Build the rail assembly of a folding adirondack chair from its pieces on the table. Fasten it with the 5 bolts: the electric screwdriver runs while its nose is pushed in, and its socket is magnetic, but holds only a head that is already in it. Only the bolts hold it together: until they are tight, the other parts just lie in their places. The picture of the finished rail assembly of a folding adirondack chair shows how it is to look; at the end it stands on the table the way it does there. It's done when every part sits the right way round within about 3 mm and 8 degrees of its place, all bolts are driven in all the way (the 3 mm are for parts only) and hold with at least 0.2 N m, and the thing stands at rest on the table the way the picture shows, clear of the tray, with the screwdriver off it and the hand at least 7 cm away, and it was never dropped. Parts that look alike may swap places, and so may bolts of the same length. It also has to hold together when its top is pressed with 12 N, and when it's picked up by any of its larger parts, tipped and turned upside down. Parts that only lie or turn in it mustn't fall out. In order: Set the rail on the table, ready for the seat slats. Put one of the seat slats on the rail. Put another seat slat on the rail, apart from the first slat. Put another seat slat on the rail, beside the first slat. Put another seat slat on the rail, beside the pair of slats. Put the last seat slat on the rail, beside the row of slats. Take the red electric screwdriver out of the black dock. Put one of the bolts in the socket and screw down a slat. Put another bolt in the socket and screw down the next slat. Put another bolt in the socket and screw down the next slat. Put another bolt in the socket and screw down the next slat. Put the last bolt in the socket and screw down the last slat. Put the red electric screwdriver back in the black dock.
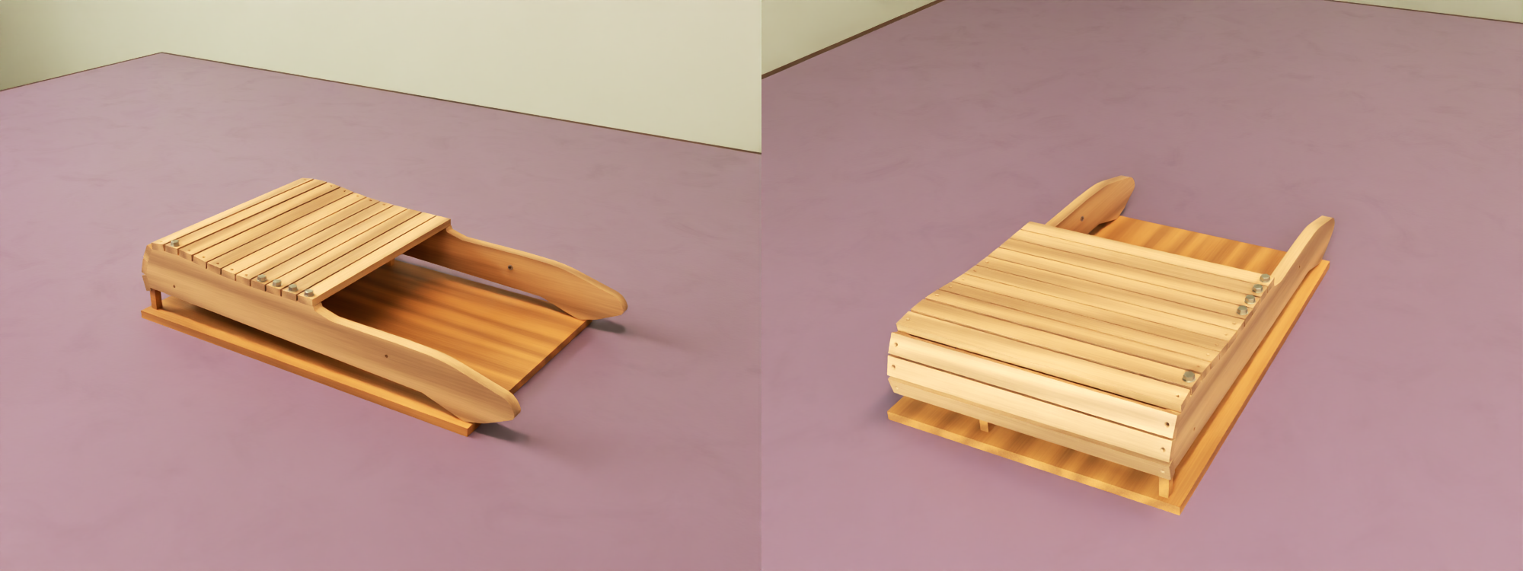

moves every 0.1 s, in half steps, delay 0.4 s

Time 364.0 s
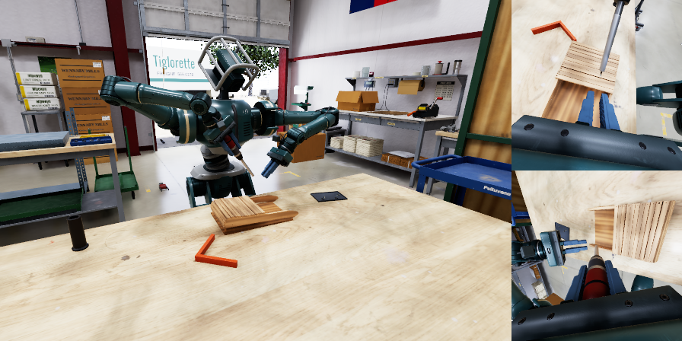C517 R482561495547583529434556450030e380506489 L513589513438568461448502586012e592537586

hold
hold
hold
hold
hold
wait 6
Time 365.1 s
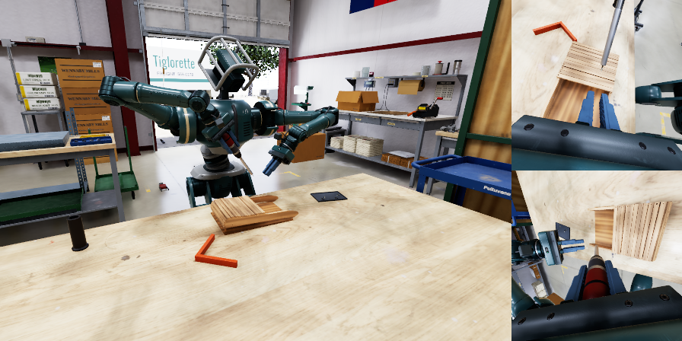C517 R482560495547583529434556450030e379506490 L514588514438568461448502586012e593537588

hold
hold
hold
hold
hold
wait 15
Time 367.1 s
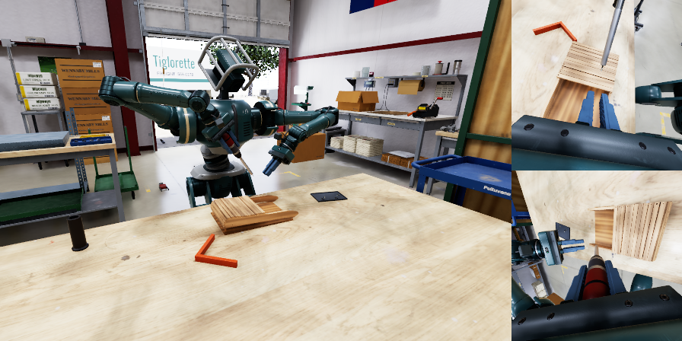C517 R482560495547583529434556450030e379506490 L514588514438568461448502586012e593537588

hold
hold
hold
hold
hold
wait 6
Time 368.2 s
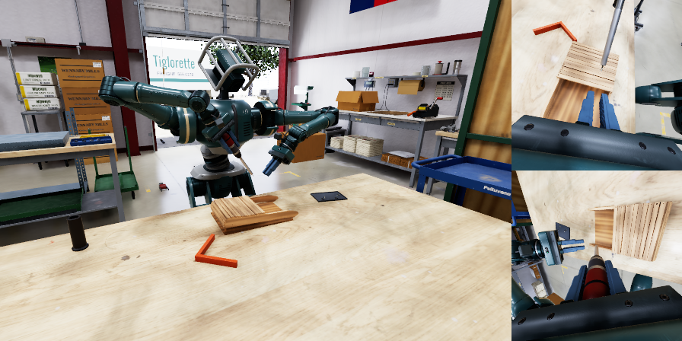C517 R482560495547583529434556450030e379506490 L514588514438568461448502586012e593537588

hold
hold
hold
hold
hold
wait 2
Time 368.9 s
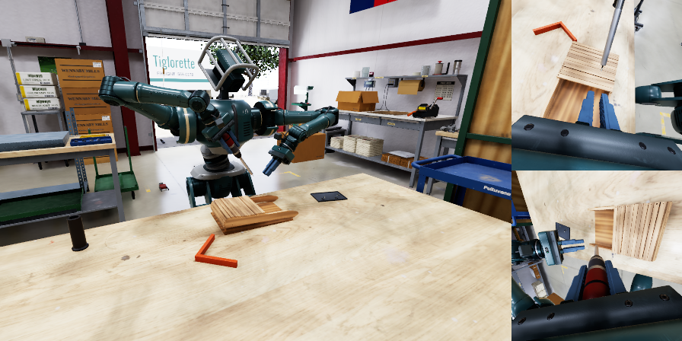C517 R482560495547583529434556450030e379506490 L514588514438568461448502586012e593537588

hold
hold
hold
hold
hold
hold
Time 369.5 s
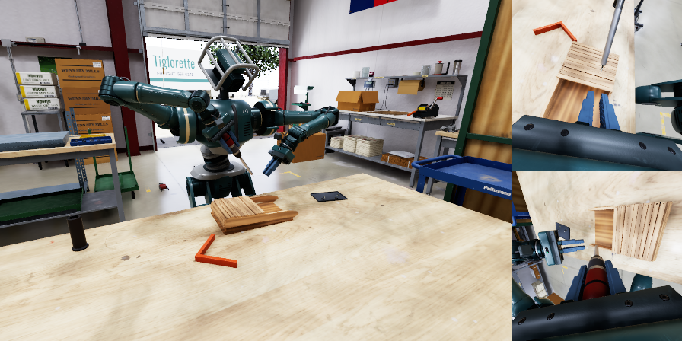C517 R482560495547583529434556450030e379506490 L514588514438568461448502586012e593537588

hold
hold
hold
hold
hold
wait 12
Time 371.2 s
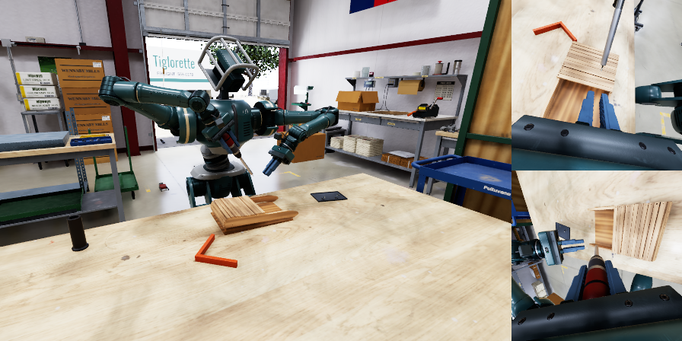C517 R482560495547583529434556450030e379506490 L514588514438568461448502586012e593537588

hold
hold
hold
hold
hold
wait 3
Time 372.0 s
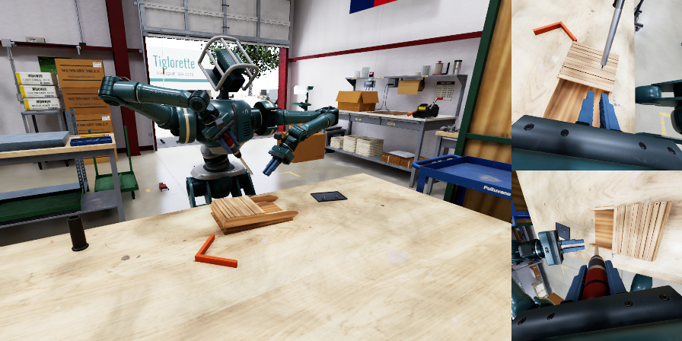C517 R482560495547583529434556450030e379506490 L514588514438568461448502586012e593537588

hold
hold
hold
hold
hold
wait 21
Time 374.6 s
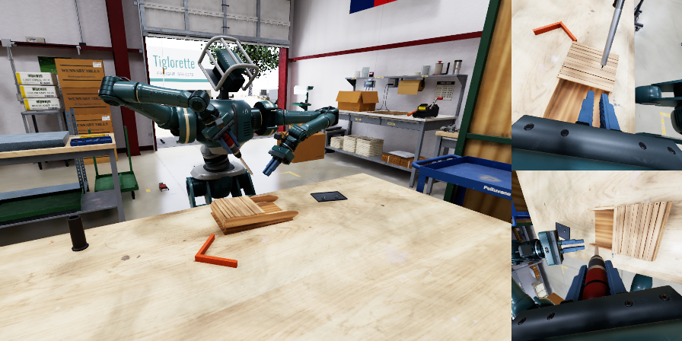C517 R482560495547583529434556450030e379506490 L514588514438568461448502586012e593537588

hold
hold
hold
hold
hold
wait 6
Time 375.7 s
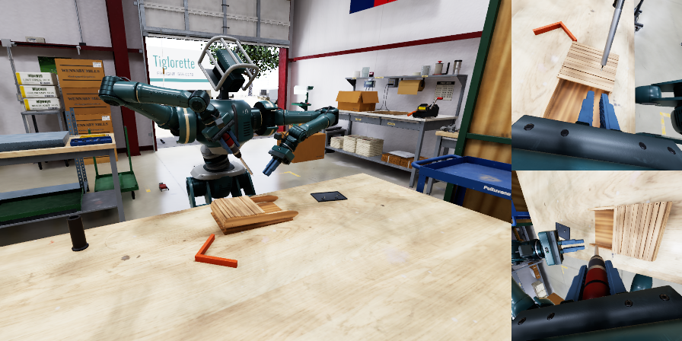C517 R482560495547583529434556450030e379506490 L514588514438568461448502586012e593537588

hold
hold
hold
hold
hold
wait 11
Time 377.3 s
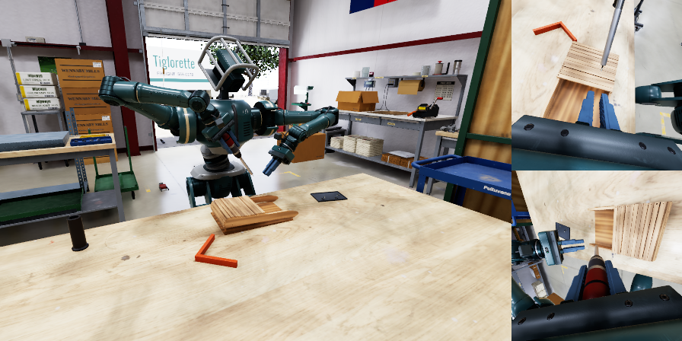C517 R482560495547583529434556450030e379506490 L514588514438568461448502586012e593537588

hold
hold
hold
hold
hold
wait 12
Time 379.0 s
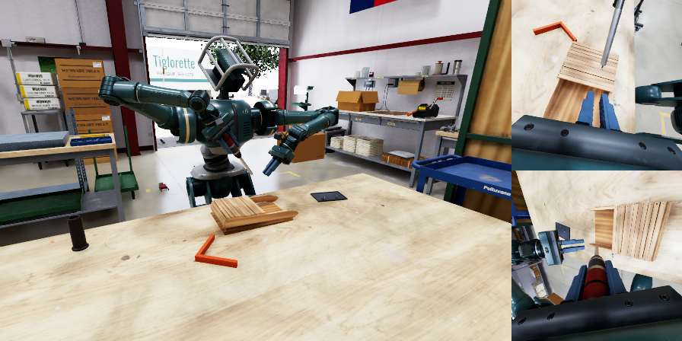C517 R482560495547583529434556450030e379506490 L514588514438568461448502586012e593537588

hold
hold
hold
hold
hold
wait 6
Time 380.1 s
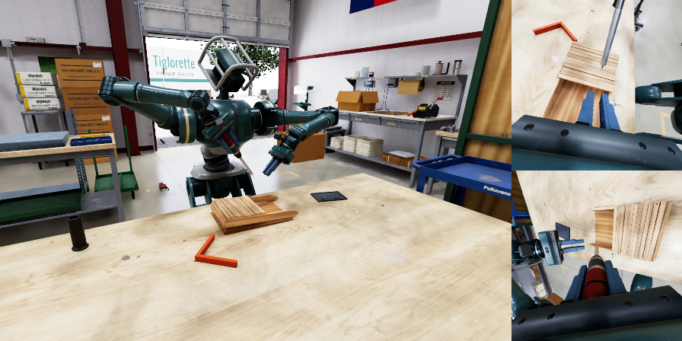C517 R482560495547583529434556450030e379506490 L514588514438568461448502586012e593537588

hold
hold
hold
hold
hold
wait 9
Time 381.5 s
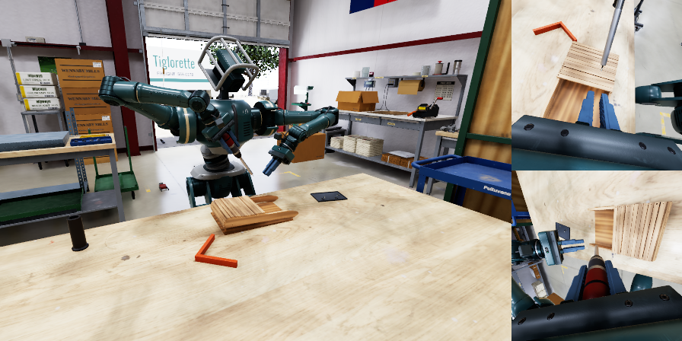C517 R482560495547583529434556450030e379506490 L514588514438568461448502586012e593537588

hold
hold
hold
hold
hold
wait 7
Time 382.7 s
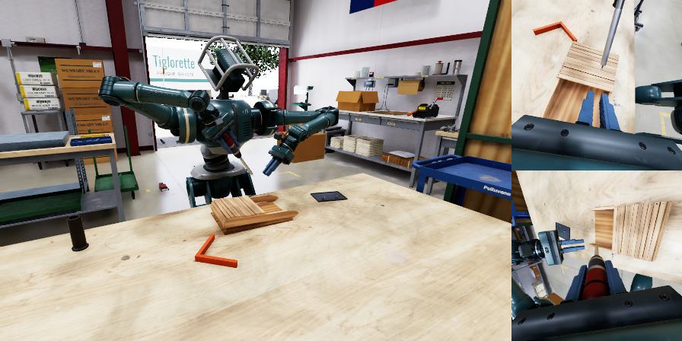C517 R482560495547583529434556450030e379506490 L514588514438568461448502586012e593537588

hold
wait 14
R497498497
R491496489500504500500
R483494478502508499500e481500509
R475490468502512499500
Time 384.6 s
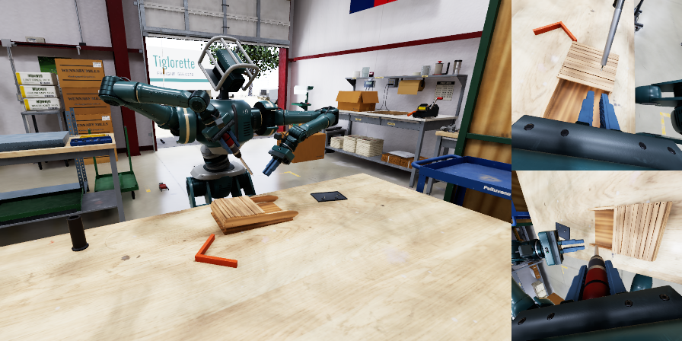C517 R482560495547583529434556450030e379506490 L514588514438568461448502586012e593537588

R466488461502514499500e466504522
R456486456502518499500e461508528
R451484453502520499500e457508532
R447482451502520499500e457512532
R442484452504520499500e456516535
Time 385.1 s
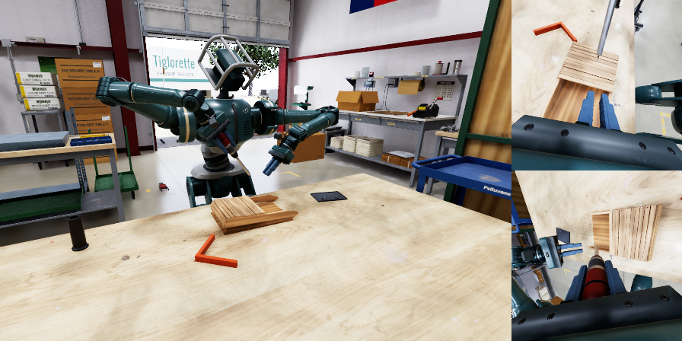C517 R478559491549583528432556454030e375506491 L514588514438568461449502586012e593536588

R439484455503522497500e456520535
R438486459503522497500e456522535
R439490463503520497500e461526534
R441494466503518497500e464530531
R444496472502518499500e468534528
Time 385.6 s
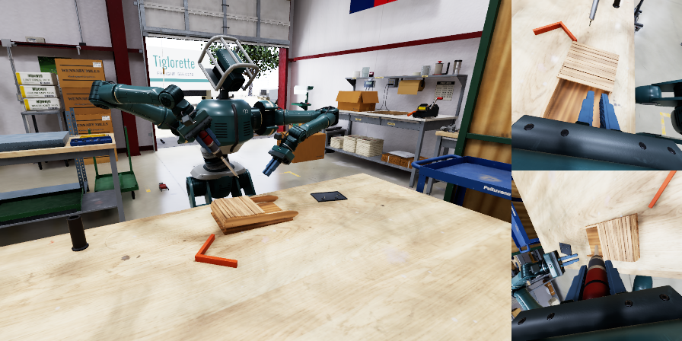C517 R463555477555581520425558469030e364510499 L514588514438568461448502586012e593537588

R449500478502516499500e471536522
R456506483503512497500e476540518
R463510485503508497500
R471512488503506497500e485548505
R481512493503504497500e490550498
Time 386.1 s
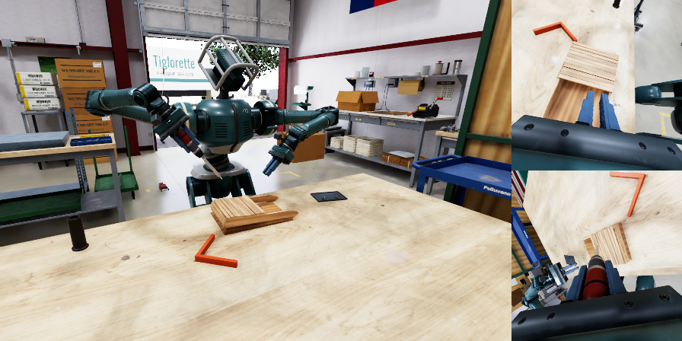C517 R448553468560579511422561484030e354517508 L514588514438568461449502586012e593537588

R489512496e496548493
R497510500502498499500e501540492
R500510500502498499500e502528493
R503508500503498497500
R503506500502496496500
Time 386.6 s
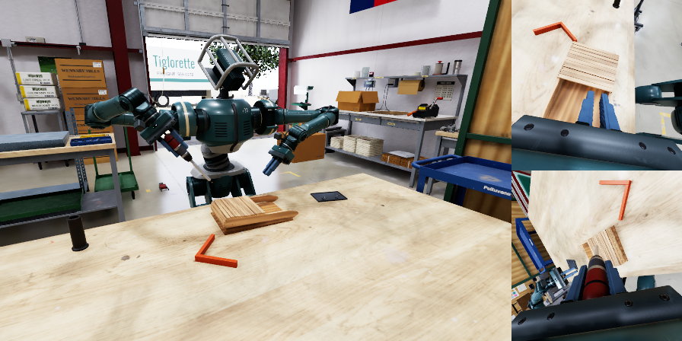C517 R440556465563577510423564491030e349530510 L514588514438568461448502586012e593536588

R506506500
R506504500500498500500e505518490
R504504502500496500500
R504502502
Re502502499
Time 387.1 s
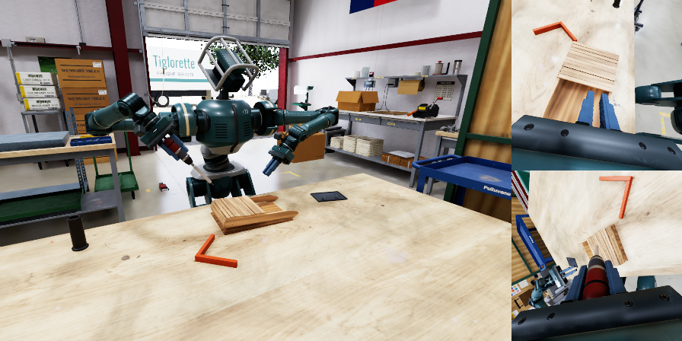C517 R440558465564576513425565490030e349537509 L514588514438568461448502586012e593537588

hold
hold
hold
hold
hold
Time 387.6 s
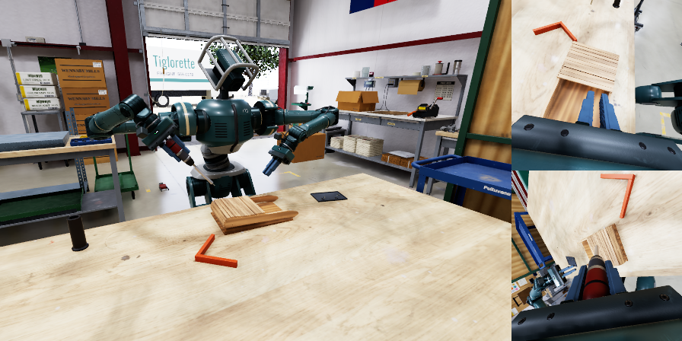C517 R441559465564576514425565488030e350540507 L514588514438568461448502586012e593537588

hold
hold
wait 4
R500500500
R500502500500500503500e508524488
R500504500501498504500e511534482
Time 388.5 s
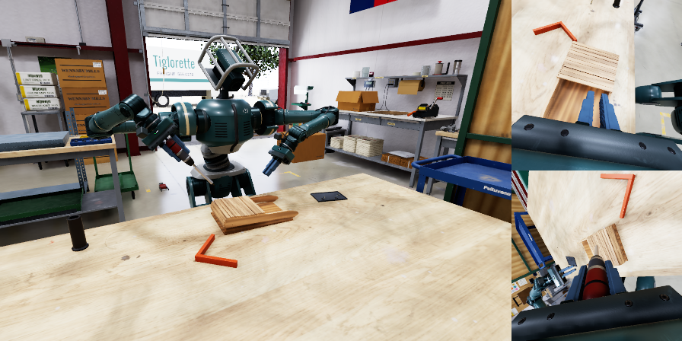C517 R441559465564576514425565488030e350539507 L514588514438568461449502586012e593537588

R503504500500498506500
R503504500500496506500e514522483
R507506502498496507500
R508506501497496508500e516514478
R511508504498494510500e520512475
R511506504498492513500e523510472
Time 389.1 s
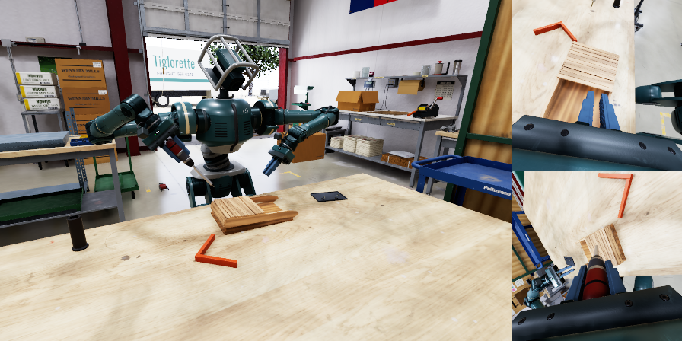C517 R441560465561578514423563488030e352545504 L514588514438568461448502586012e593536588

R517506504498490513500e529506469
R520508504496490514500e532502467
R522506507495488515500e534496466
R525504507493486517500e538492462
R528500508494484518500e541484462
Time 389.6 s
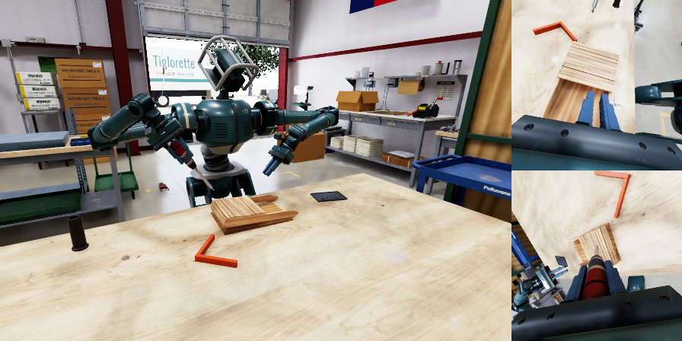C517 R444562466553583516419556482030e357549498 L514588514438568461448502586012e593537588

R529500509494484518500e542476463
R529498509492484518500e541466467
R526496509492484518500e540462470
R524490506492484518500e540456473 Le500506503
R520488504492484518500e537452479
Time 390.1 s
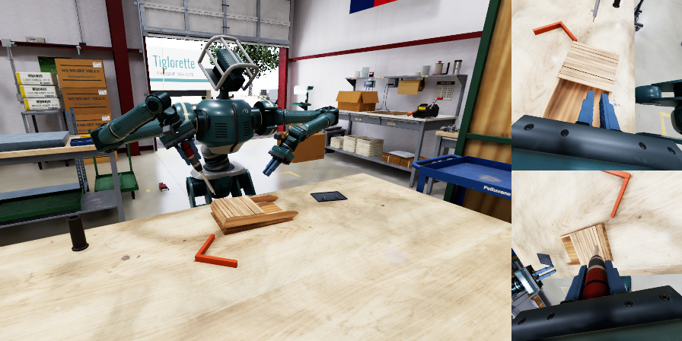C517 R450564468538591517414542470030e367548489 L514588514438568461448502586012e593537588

R516486500490488519500e534448484 Le500506503
R511484498490490516500e528444489
R505486496492492515500e521448497 Le500506503
R500482494491494514500e520450504
R498478491492498512500e516456510 Le501508502
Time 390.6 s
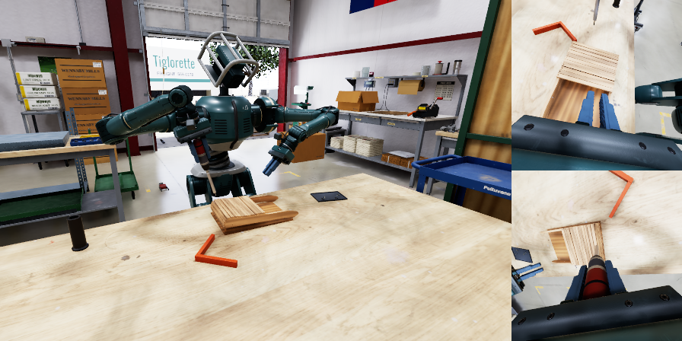C517 R457562469519597515414524455030e377538481 L514588514438568461448502586012e593536588

R496472490494498511500e513456512
R492476491492500509500e510462512 Le500492500
R492480491494500508500e506468510
R492482494495502507500
R493486495497502505500e502478506
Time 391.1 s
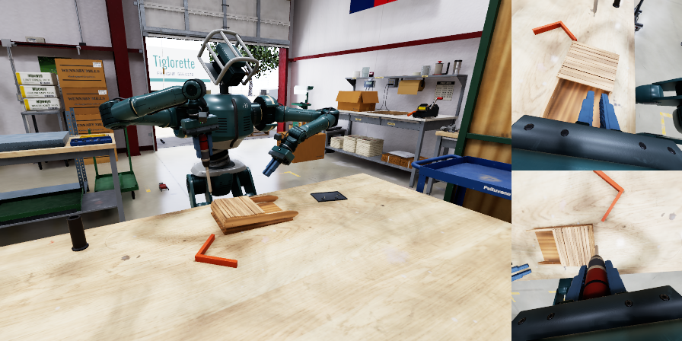C517 R458559468505600507415508448030e382524479 L514589514438568461448502586012e593538588

R496490495
hold
hold
hold
hold
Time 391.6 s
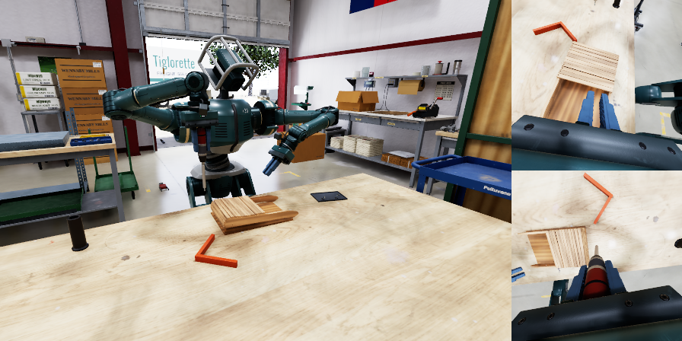C517 R456554466498600503414499449030e384517482 L514588514438568461448502586012e593537588

hold
hold
hold
hold
hold
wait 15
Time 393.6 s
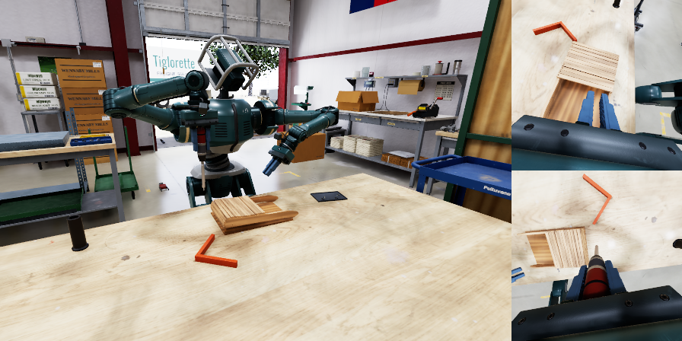C517 R456553466497600503414499449030e384516482 L514588514438568461448502586012e593537588

hold
hold
hold
hold
hold
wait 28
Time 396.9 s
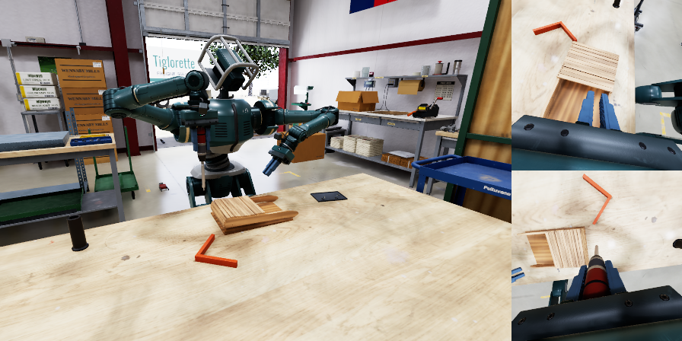C517 R456553466497600503414499449030e384516482 L514588514438568461448502586012e593537588

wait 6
R501498502 L500500500500500500495
R510502502 L495506494499496498500
R520506504 L488514486497494497500
R535510507 L480522477495488494500
R549514511e542488487 L475530468492484494500
R567518513 L469540461489480494500
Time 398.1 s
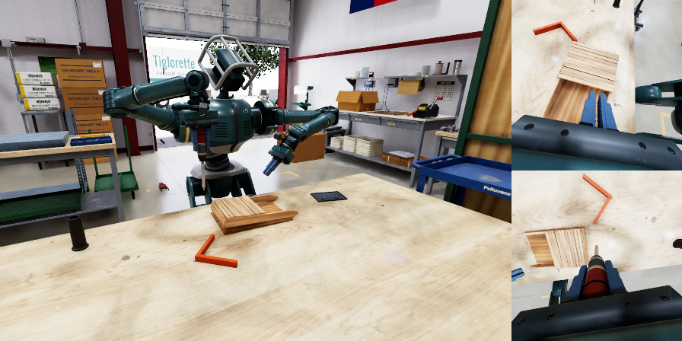C517 R456553466497600503414499449030e384516482 L514588513438568461448502586003e593537588

R580524516 L465548456488478492500
R588528516 L466550458488480492500
R592528518500500500500e587492488 L471548464489482494500
R594526519 L482546473492486497500
R594526519 L488540484493490498500
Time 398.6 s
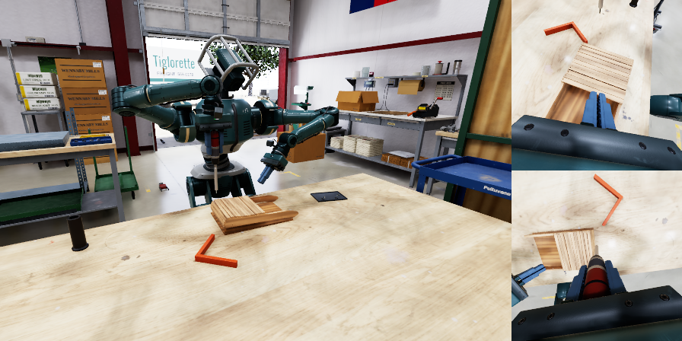C517 R468557468497600503414499449030e393514479 L507596506448568449438510578003e590536578

R589526518 L495532494
R582528519 L499522498e495514497
R570530516 L500514500
R555530511 L500508500
R539528506
